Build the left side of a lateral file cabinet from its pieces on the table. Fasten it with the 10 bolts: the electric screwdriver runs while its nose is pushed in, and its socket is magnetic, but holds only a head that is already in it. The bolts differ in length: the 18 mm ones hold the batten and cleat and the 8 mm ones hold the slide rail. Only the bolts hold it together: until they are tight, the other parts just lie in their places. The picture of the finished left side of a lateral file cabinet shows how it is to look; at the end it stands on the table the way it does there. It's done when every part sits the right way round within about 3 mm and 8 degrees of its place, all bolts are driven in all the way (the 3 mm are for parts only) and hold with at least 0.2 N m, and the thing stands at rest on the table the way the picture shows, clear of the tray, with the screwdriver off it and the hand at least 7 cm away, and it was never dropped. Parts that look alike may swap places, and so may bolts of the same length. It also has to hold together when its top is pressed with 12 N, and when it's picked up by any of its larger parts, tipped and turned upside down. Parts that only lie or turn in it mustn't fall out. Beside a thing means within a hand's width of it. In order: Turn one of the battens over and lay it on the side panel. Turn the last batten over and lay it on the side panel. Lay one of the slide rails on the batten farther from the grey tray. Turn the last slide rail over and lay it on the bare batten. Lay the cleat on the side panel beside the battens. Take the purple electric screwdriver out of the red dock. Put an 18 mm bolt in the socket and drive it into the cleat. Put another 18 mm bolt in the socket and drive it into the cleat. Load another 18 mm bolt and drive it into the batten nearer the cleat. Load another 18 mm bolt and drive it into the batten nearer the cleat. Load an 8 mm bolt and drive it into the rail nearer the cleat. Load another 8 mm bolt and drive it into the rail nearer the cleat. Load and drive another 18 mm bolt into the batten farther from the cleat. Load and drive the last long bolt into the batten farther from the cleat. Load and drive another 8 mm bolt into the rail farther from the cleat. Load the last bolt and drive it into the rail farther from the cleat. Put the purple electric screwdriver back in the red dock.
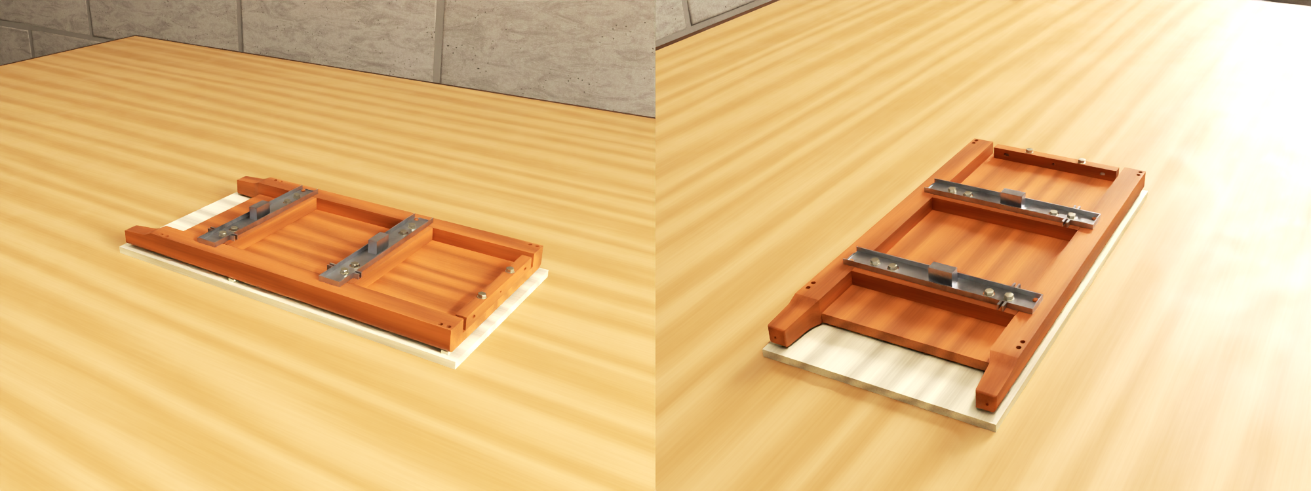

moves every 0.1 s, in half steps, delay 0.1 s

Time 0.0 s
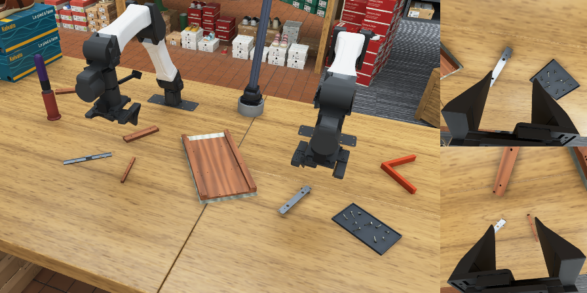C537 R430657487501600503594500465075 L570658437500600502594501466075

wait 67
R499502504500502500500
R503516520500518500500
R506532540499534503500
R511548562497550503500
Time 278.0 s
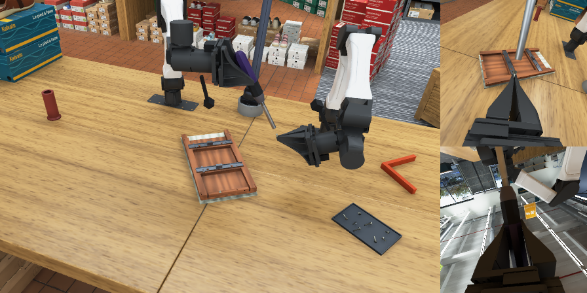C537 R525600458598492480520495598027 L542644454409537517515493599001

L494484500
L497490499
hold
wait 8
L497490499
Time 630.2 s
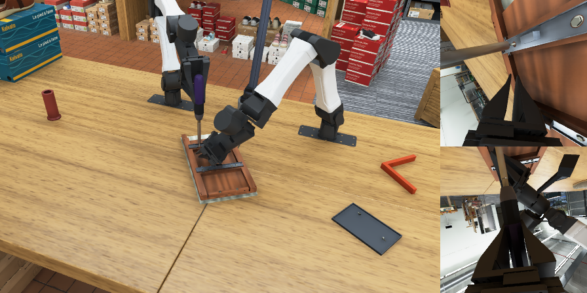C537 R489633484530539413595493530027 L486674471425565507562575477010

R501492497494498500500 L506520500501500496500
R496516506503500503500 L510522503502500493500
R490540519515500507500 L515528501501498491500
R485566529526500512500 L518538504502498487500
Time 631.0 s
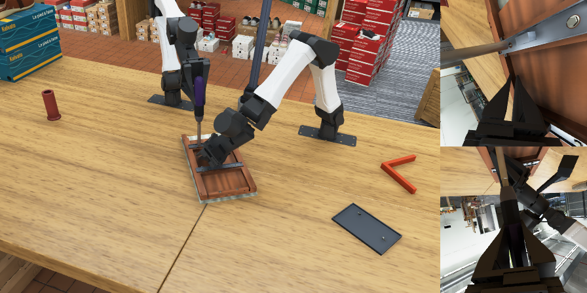C537 R490635484531540414595494531027 L487675471425566507563574477010

R469636568
R469634568553502524500
L539566509
hold
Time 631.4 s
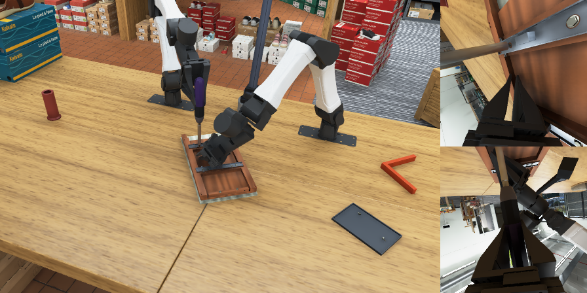C537 R490636485531540414595494532027 L487676471425566507563574477010

hold
hold
R467634569
hold
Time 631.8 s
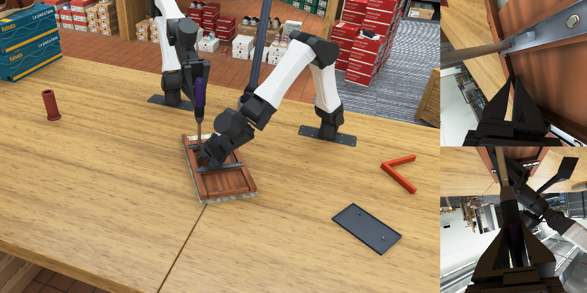C537 R490636484531540414595494531027 L487676471425566507563574477010

R467634569
hold
hold
hold
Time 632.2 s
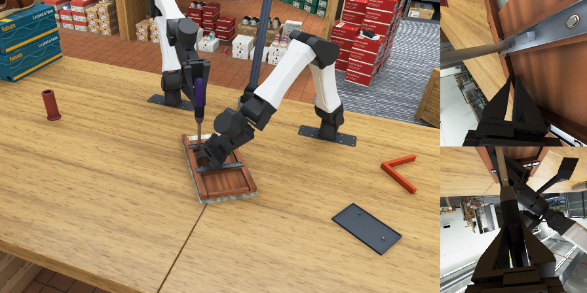C537 R490636484531540414595494531027 L487676471425566507563574477010

R467634569
hold
R467634569
hold
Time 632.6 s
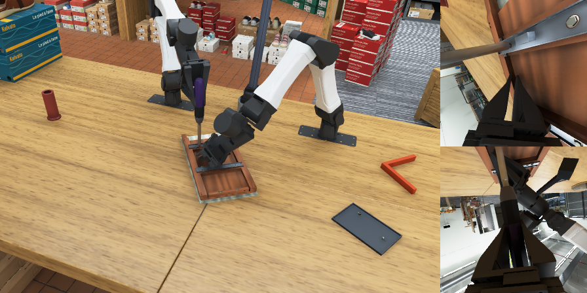C537 R490636484531540414595494531027 L487676471425566507563574477010

hold
hold
R467634569
hold
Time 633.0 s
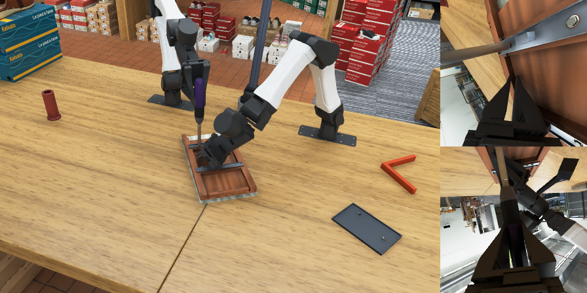C537 R490636484531540414595494531027 L487676471425566507563574477010

hold
hold
hold
hold
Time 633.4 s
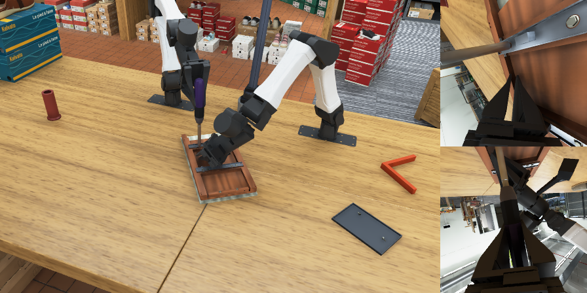C537 R490636484531540414595494531027 L487676471425566507563574477010

R467634569
hold
hold
hold
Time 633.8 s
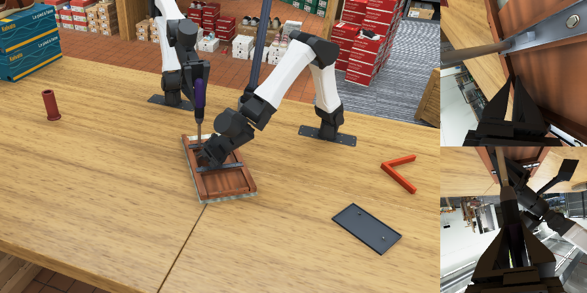C537 R490636484531540414595494531027 L487676471425566507563574477010

hold
hold
R467634569
hold
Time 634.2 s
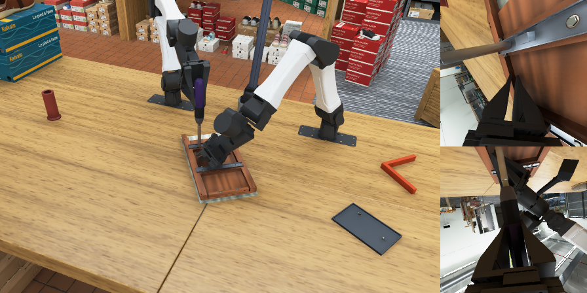C537 R490637484531540414595494531027 L487676471425566507563574477010

hold
R465634570
hold
hold
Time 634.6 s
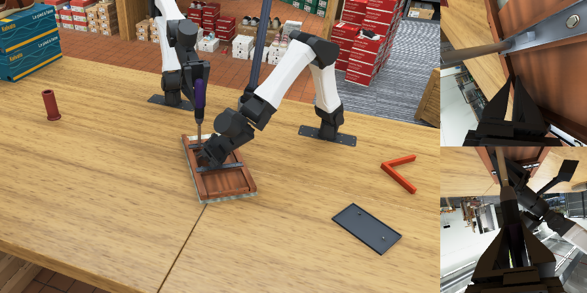C537 R490637484531540414595494531027 L487676471425566507563574477010

hold
R467634569
hold
hold
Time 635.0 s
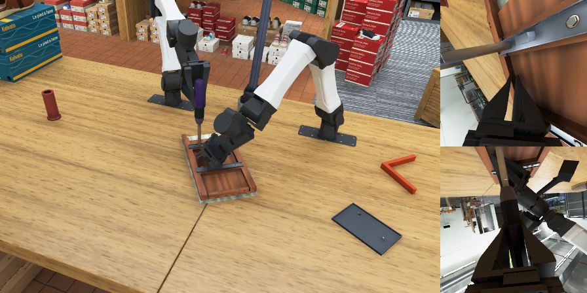C537 R490637484531540414595494531027 L487676471425566507563574477010

R465634570
hold
hold
hold
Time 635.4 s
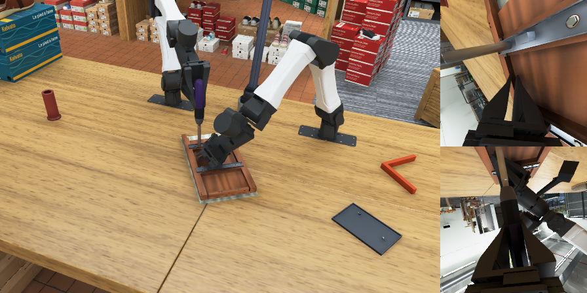C537 R489637484531540414595494531027 L487676471425566507563574477010

R465636570
hold
hold
hold
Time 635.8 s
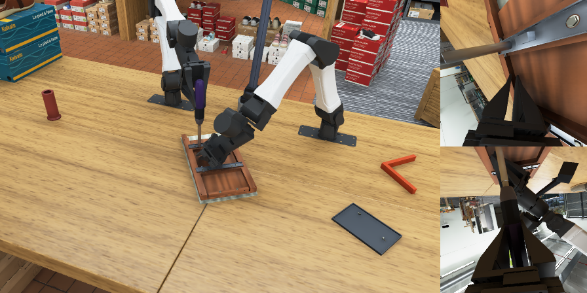C537 R490637484532540414595494532027 L487676471425566507563574477010

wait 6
R471610555545504520500
R478570533530504513500
R483538517518504508500
R491514505508502504500
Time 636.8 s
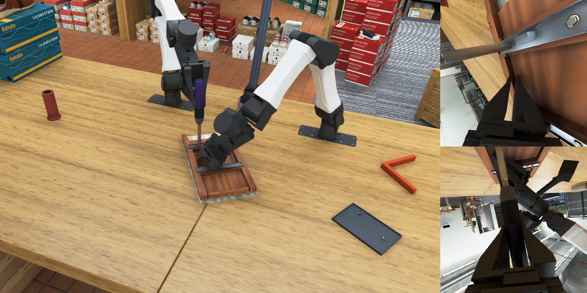C537 R489636484531539413595494531027 L487676471425566507563574477010

R494504500505502502500
R494506502503502503500
R490530512513502506500
R485566529526502512500
R478600546538502518500
R470632564551502524500
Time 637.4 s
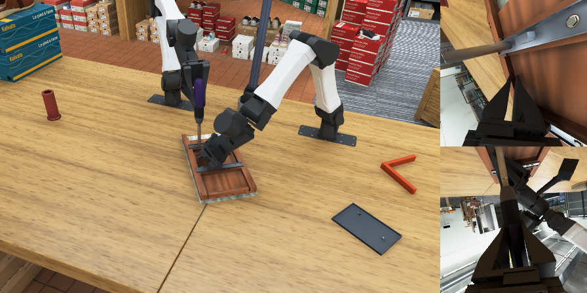C537 R490636484531539414595494531027 L487676471425566507563574477010

R465642570556502525500
R464640570556502525500
hold
R464638570
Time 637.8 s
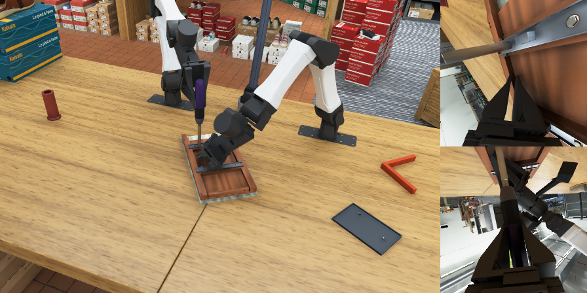C537 R490637485532540414594494533027 L487676471425566507563574477010

hold
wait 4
R467620563550504520500
R475580543535504515500
R483544525520506508500
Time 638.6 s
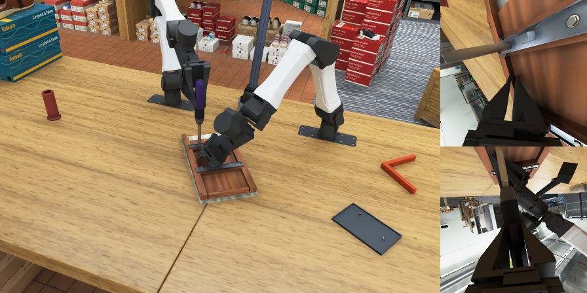C537 R490637484532540414594494533027 L487676471425566507563574477010

R490510508507506502500
R495478493495504498500
R503446484483502493500
R508416476470502487500
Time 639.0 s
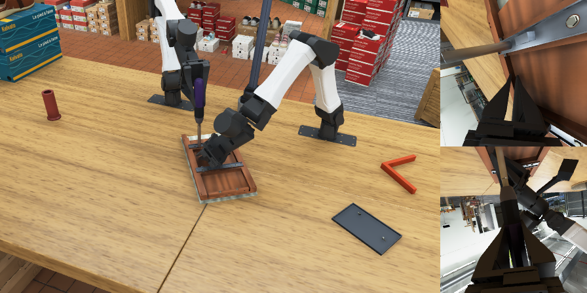C537 R489635484531538413595494531027 L487676471425566507563574477010

R511388471462502484500
R509366465455502480500
R512346464450502478500
R515334465448502478500
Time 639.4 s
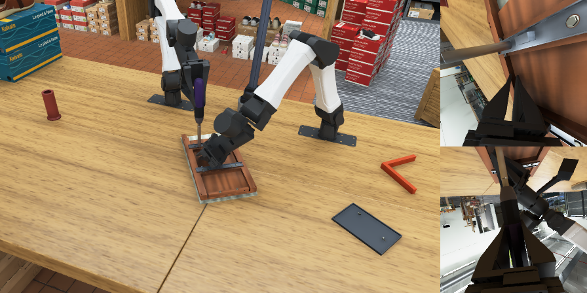C537 R489635484531537413595494531027 L487676471425566507563574477010

R512336468453502481500
R508368480467500486500
R504408492482500492500
R504436499492500496500
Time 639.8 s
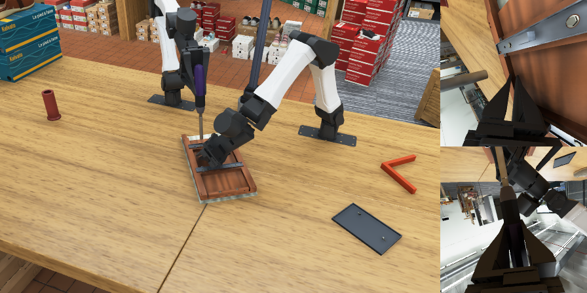C537 R490622481532529410595493531027 L487676471425566507563574477010

R500452500497500499500
R501456497497500499500
hold
hold
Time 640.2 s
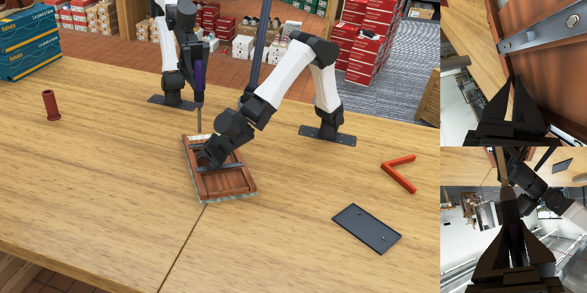C537 R489622484531538413595494531027 L487676471425566507563574477010

R505450485
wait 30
L533554509505498479500
L519532506502498489500
L514500497502498493500
L516460486502494495500
L525438468504486492500
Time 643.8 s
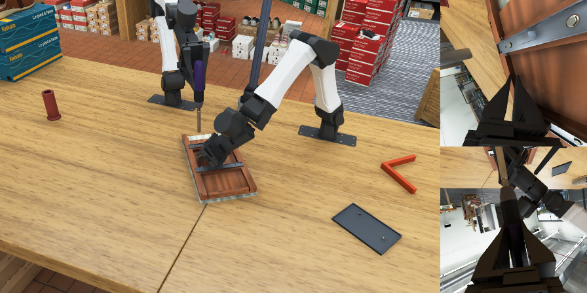C537 R489622484531539413595494531027 L487674471425566508563574478010

L536434434506472492500
L548448408507460489500
L562468401510452486500
R515440478480496490500 L570484405514452485500
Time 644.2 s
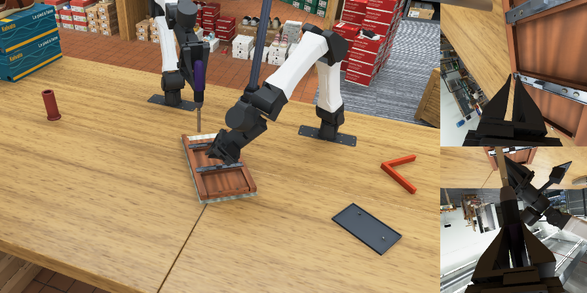C537 R489622484531539413595494531027 L496665458430572497572569496010

R532426465475490483500 L577490411516452486500
R552406450470480477500 L582488415514450486500
R568386440465472472500 L586490420514450486500
R576372434459464468500 L593490426515450488500
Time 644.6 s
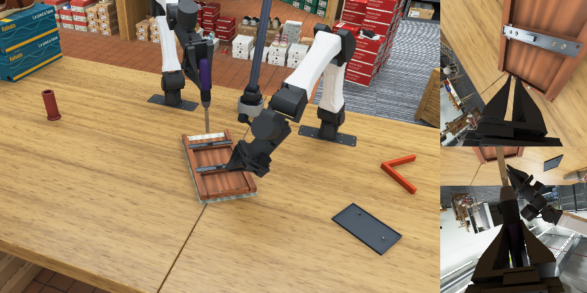C537 R495617479541533415591488539027 L511664440442580483575560528010

R579366436456458467500 L598488431515450488500
R575368441455456469500 L605490437515450488500
R569372450455454474500 L605496443515450488500
R562380461453452476500 L608506451519450487504
